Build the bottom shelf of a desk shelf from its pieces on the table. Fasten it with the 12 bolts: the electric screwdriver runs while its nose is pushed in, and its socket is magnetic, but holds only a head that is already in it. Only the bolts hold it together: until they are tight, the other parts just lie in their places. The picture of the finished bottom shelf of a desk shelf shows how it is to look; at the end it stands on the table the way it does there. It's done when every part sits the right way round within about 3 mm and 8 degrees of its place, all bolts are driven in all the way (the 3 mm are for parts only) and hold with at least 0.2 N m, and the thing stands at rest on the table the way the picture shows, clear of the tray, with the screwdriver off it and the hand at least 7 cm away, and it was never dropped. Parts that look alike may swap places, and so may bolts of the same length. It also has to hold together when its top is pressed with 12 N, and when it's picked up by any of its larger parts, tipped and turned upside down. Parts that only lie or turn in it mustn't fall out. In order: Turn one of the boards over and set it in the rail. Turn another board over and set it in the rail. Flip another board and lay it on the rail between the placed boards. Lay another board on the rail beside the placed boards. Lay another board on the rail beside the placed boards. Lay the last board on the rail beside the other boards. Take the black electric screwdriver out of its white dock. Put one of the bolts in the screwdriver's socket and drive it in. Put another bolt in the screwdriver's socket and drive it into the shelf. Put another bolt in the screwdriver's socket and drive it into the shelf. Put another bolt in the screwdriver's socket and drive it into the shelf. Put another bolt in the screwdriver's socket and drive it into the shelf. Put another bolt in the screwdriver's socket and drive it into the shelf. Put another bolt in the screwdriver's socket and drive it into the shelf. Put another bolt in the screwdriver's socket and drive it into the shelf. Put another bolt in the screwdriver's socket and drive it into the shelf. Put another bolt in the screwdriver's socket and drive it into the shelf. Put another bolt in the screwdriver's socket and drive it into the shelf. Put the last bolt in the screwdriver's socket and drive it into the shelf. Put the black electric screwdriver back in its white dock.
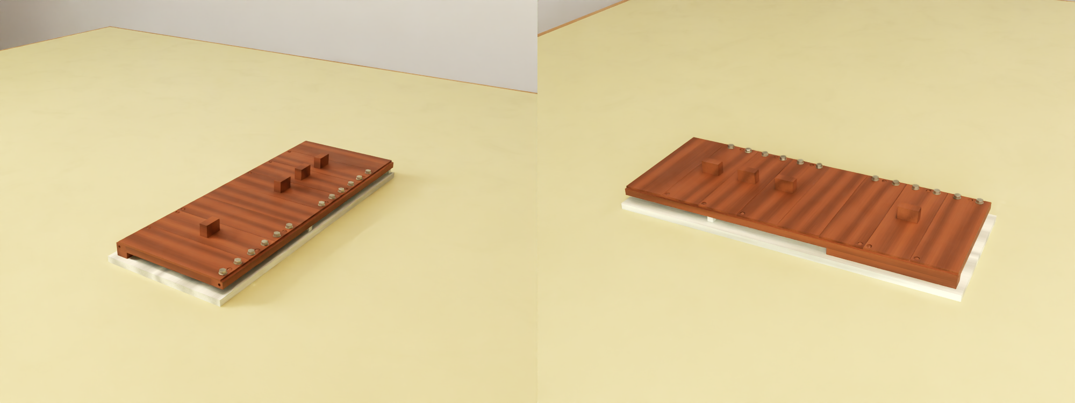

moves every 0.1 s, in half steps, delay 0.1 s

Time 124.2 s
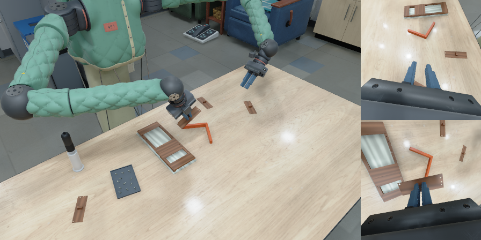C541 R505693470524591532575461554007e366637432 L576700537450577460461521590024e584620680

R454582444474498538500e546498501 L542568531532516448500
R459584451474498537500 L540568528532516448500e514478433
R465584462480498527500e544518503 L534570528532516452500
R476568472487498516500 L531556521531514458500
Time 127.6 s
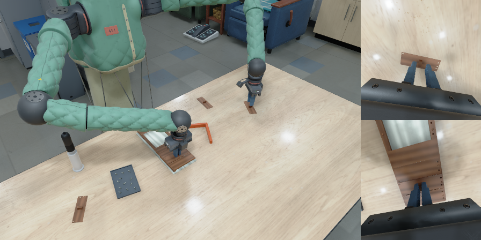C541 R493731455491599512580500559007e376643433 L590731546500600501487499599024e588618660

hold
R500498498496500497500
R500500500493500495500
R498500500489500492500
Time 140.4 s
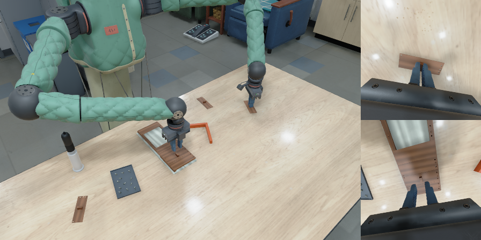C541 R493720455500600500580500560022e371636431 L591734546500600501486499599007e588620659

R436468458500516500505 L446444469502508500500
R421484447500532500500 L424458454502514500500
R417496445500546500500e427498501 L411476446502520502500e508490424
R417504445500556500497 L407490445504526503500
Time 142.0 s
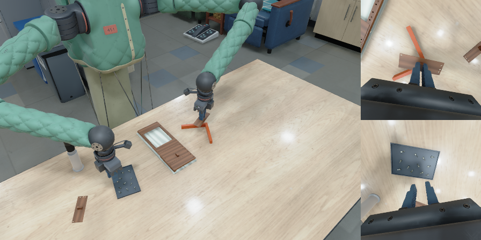C541 R430719412501600500566500425024e310633440 L520722505495600508552495585007e582616600

R423504448500560500500 L405498449499528506500e460516403
R426506452498556500500 L407496447499528506500
R430510455498548502500 L409498448499528506500
R439518460500536502500 L413502450501524504500
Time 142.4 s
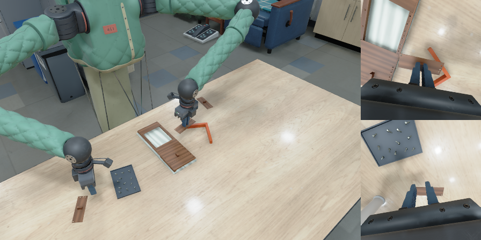C541 R414721401501600500528499404024e299632445 L500722493494599510569497572007e574617580

R452520468500524500500 L420502453499518504500e450520417
R467526479500512500500e500510500 L433504459499512504500
R479526489 L444506467500508502500
R492520497 L457510475
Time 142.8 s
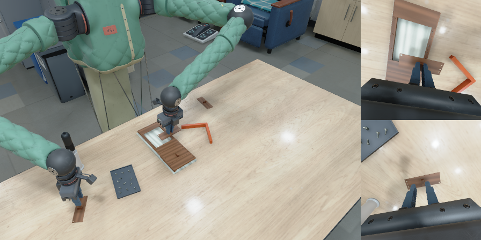C541 R404726394501600500509500400024e294633448 L484723484493599511578499562007e565621564

R498516502 L470520485
R500506502498500500500 L485522494
L494516499
L498506502
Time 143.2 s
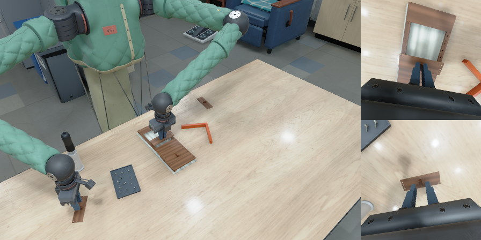C541 R402731392500600500508500400024e294634447 L476727478493599512580499560007e560624558

hold
hold
hold
hold
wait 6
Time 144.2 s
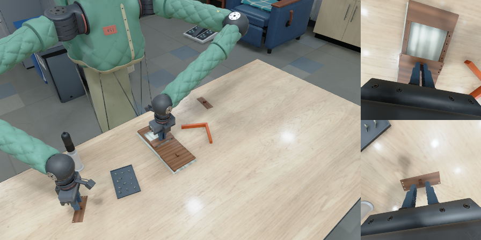C541 R402731392500600499508499400024e294634447 L475728478493599512580499560007e560625557

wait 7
L501500504
L501506504498500502500
L499508504
L500508502498500500500
L502504500
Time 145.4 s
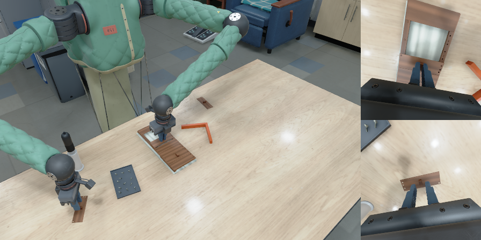C541 R402731392500600499508499400024e294634447 L475730478492599511580500560007e560626558

hold
L502498500
hold
L502500500498500500500
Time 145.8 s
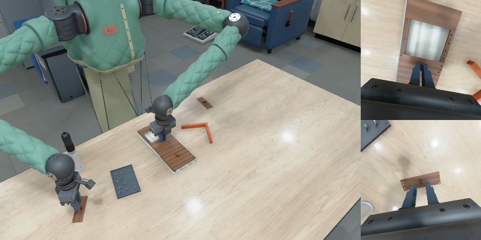C541 R402731392500600499508499400024e294634447 L476731478492599510580500560007e560626558

L502500502492500497500
L502500502489500492500
L500500502489500492500
L500500502491500493500
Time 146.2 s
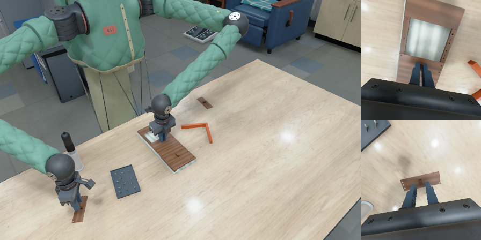C541 R402731392500600499508499400024e294634447 L476731478495600506580500560007e560625558

L498500502491500495500
L497500504493500495500
hold
L499500504498500500500
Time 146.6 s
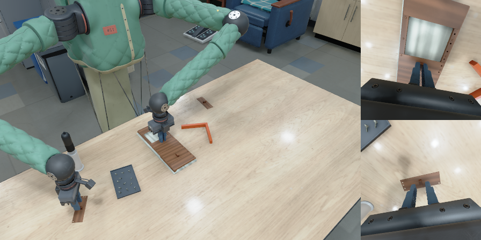C541 R402731392500600499508499400024e294634447 L476732478500600500580500560007e560624557

hold
hold
hold
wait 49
R499500504 L500500502500500500515
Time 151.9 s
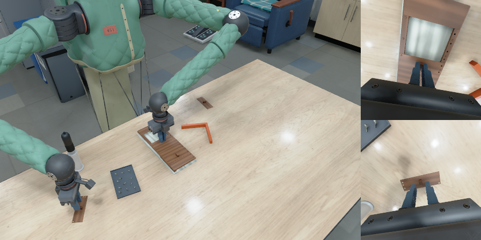C541 R402731392500600499508499400024e294634447 L476732478501600499580500560007e560623557

R499510504
R500516502
R500518502
R500514502500500500500 L499492504
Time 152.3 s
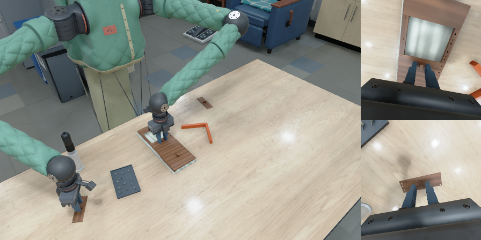C541 R402734392500600499508499400024e295635447 L476732478501600499580500560022e560624557

R500508502 L499480504
R500502502 L502470502e497486495
L502464502
R501496504500500500476 L500462502
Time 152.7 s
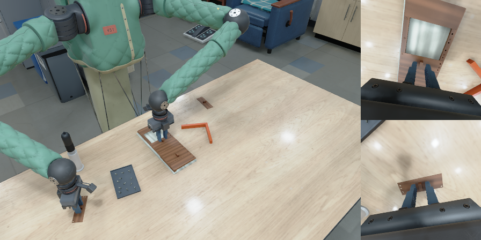C541 R402736392500600500508500400024e295635447 L476728478501600499580500560022e560621558

R501498504 L499468504
L500474502
hold
R500496502
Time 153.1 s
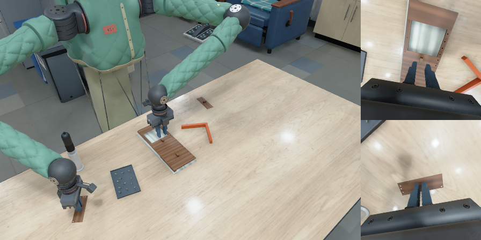C541 R402736392500600500508500400007e296635447 L476722478501600499580500560022e561617559

hold
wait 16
L502496502
R500484502 L501484504
R502466502 L503468507
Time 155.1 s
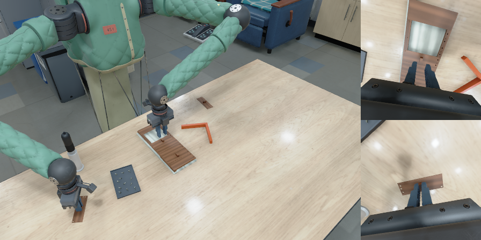C541 R402736392500600500508500400007e296635447 L476722478501600499580500560022e561617559

R508450513 L513460522500498500500
R517442531500502500500 L528462545500494500505
R535448552502510502500 L542472567500482500500e536484556
R550460570502516502500e529500484 L554488583500468500500
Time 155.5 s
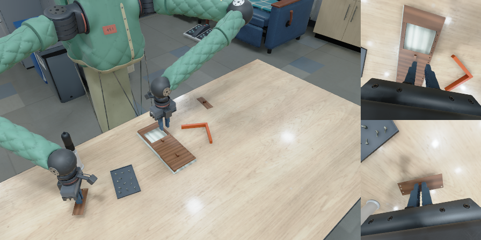C541 R404726396500600500506500400007e294633448 L480714484501600499577500563025e564613564

R558478582502522502500 L559502588500456500497
R560486582504528503500 L561506588500450500500
R558500584506530503500 L557512590502450502500
R560498584504530503500 L557510590502448500500
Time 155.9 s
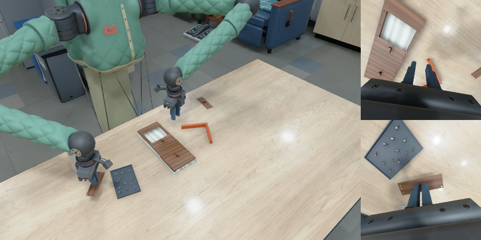C541 R417722413498600502488501401007e299633445 L493715503501600499553500585024e575611582

R560496586501530504500e558510477 L557508592502448500500e535508590
R560494586501530504500 L557508588500448500500
R561496588503530505500 L559508588500448500500
R558500586503530505500 L555510587502450500500
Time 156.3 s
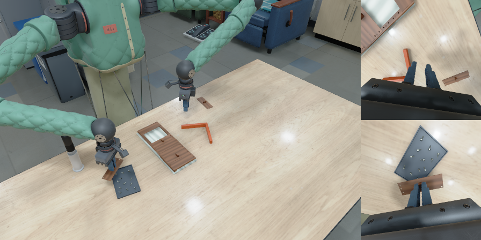C541 R430722431496600504466502406007e308635441 L505718522500600500516500599024e584612604

R560498586501530504500e570516476 L557506588502448500500e518512604
R559496588501530504500 L557510590500448500500
R560494586501530504500 L554512585500450500500
R562496586503530505500 L550512581502452500500e505514598
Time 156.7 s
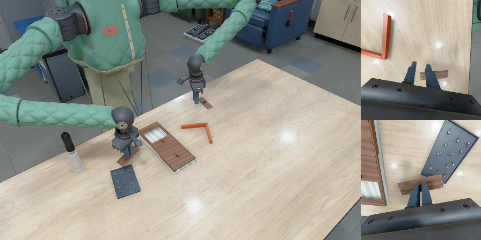C541 R443722449494600506445502416007e322638437 L518720540500600500477500597024e589616630

R562498584503528505500 L546516572502462498500
R562496584501530504500 L539520563500472498500
R556502581499528504500 L529526551500482500500
R551500575501524504500 L521524534500490500500
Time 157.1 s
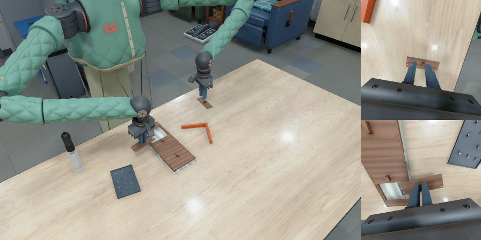C541 R457722467492599509428500431007e338642434 L527725554500600501453499588024e589619651

R544504567502518502500 L513526520
R539506561502512502500e571518497 L505526509
R533510552 L498516502e503504482
R524516538 L496504499
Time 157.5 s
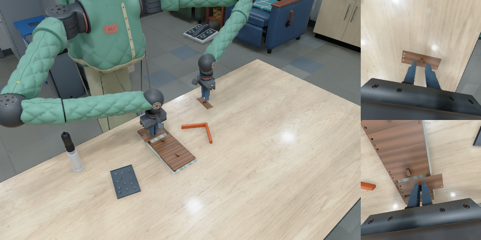C541 R466724481490599510420499439007e354646433 L530731558499600501450499587024e588623657

R514518524500500498500
R504522511
R500514502
hold
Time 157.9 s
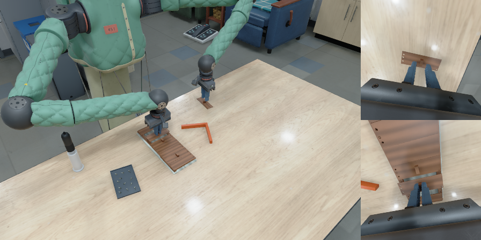C541 R470728486491599511420499439007e360649433 L530731558500600501450499587024e589622656

hold
hold
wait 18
R498502502498502500500
R498508502
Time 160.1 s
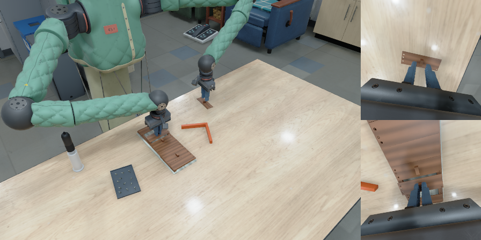C541 R470729486491599511420499439007e360650433 L530731558500600501450499587024e589622656

R498510500
R498506500
R498502500
R498500498
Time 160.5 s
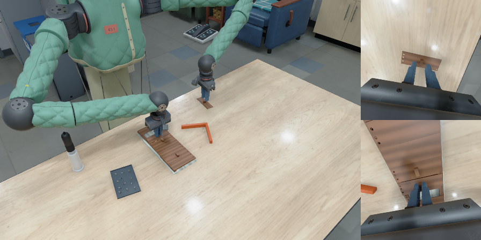C541 R470731486491599510420499440007e360651433 L530731558500600501450499587024e589622656

hold
R500498498
R500500500494500497500
R500500500491500493500
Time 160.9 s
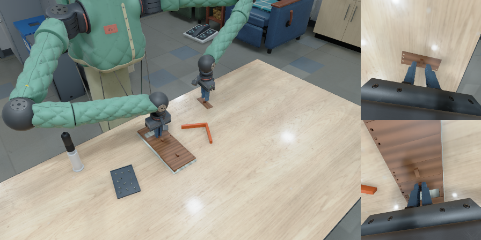C541 R470731485491599510420499440007e360651433 L530731558500600501450499587024e589622656

R498500502489500492500
R498500500491500493500
R496500499491500493500
R496502499491500493500
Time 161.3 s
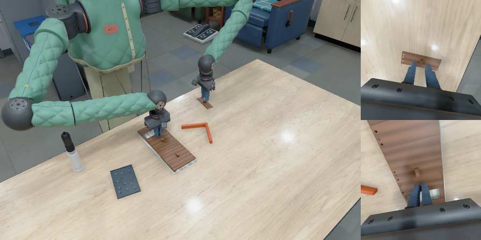C541 R470731485496600504420499440007e359651433 L530731558500600501450499587024e589622656

hold
R498500502
hold
R498500502
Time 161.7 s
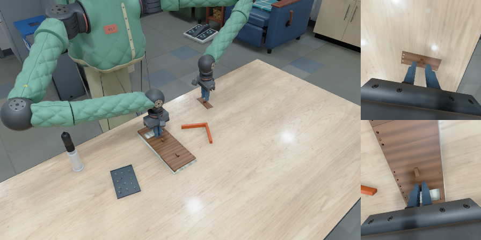C541 R470731485500600499420499440007e358651433 L530731558500600501450499587024e589622656

hold
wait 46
R498500502500500500515 L498502502
L498512502
L496518501
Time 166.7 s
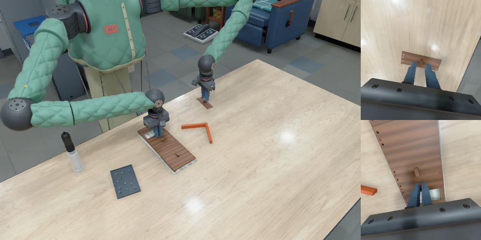C541 R470731485500600499420499440007e358651433 L530731558500600501450499587024e589622656

L496518501
R498492500 L498512500
R498480502 L498508500
R498468502 L496504499
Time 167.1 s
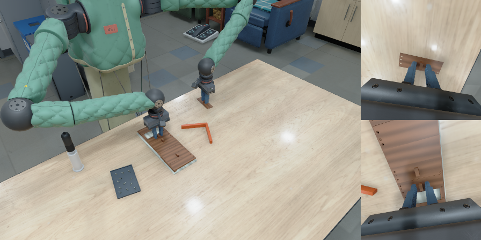C541 R470732485499600499420499440022e358651433 L530735558500600501450499587024e589624655

R498464500
R498464500 L498498502500500500476
R498468500
R498476500e507486497
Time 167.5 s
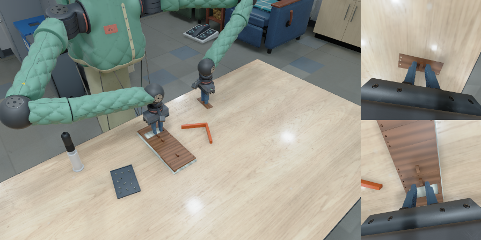C541 R470724486500600499420499440022e358648433 L529736558499600501450499587011e589625654

R498488500
R498494502
hold
hold
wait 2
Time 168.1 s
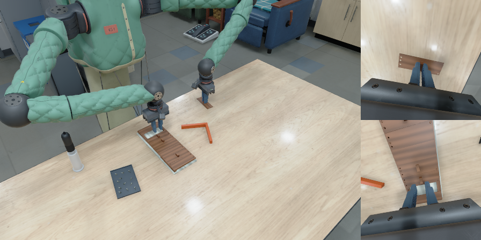C541 R470722486499600499420499440022e358646432 L529736558499600501450499587007e589625655

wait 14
R498490500 L498488500
R498472500 L496470499
R495454495 L489454492500498498500e502480488
R490438484 L475444480500492500500
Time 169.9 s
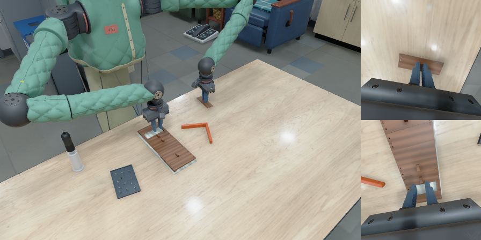C541 R470719485499600499420499440022e358645432 L529733558499600501450499587007e589624656

R483430467 L457446461502482500500e505480438
R471434449e456474495 L440464444504464501500
R466432430 L430478431504448501500e502502383
R461444423e439480499 L428492430504442503500
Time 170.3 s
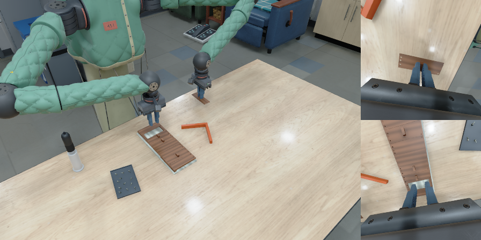C541 R468707480500600499420499440022e351635432 L523724552499600502441498581007e589620644

R460442419 L428488426504440503500e490508379
R455456422 L429502434506438501500
R458448421 L428492428504438499500e480514380
R457456423 L425500432506438501500
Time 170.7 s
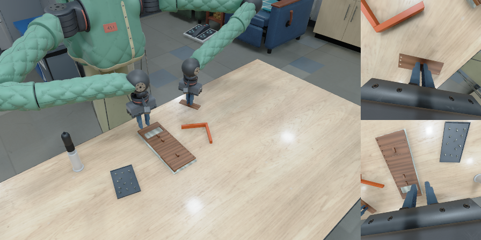C541 R459694461500600499420499440022e336630433 L506722535497600505410495543007e587623620

R458454419 L426498430506438501500e472526391
R458452419e456476509 L429498433506438499500
R459454423 L429498434506438499500
R463452427 L429494434506438499500
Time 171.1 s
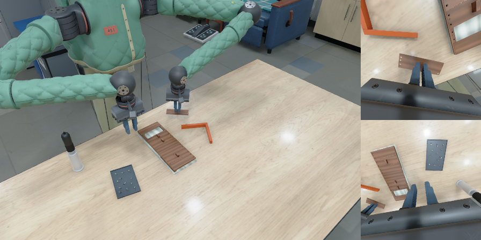C541 R450687446500600499420499440022e323627435 L492723521494600508400494504007e581627596

R465464436 L430504439507440497500
R472464443 L435500437507444497500
R477470452 L440500442504452499500
R480472458 L445504449502466498500e458520431
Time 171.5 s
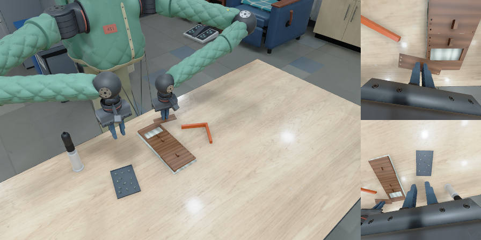C541 R441677429500600500420500440022e315623438 L476723505492599511411498455007e572632577

R484476469e498494502 L454508459502480498500
R487480478 L463514466
R492488489 L475518476498496500500
R496498497500500500500 L487524490
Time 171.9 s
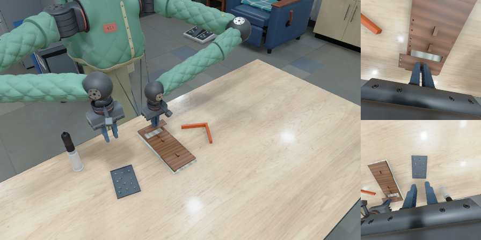C541 R438672421500600499420499440022e312620439 L466724495491599512420500440007e564634565

L498514498
L502506502
R501496504
hold
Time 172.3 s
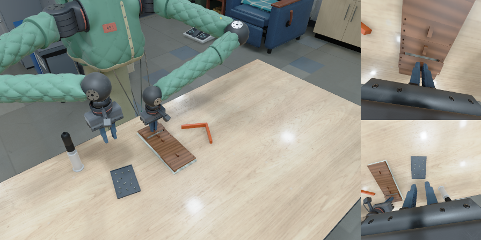C541 R437672420500600500420500440022e312621439 L464729493491599511421499439007e563637563

hold
hold
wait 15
L500500502
L499504504
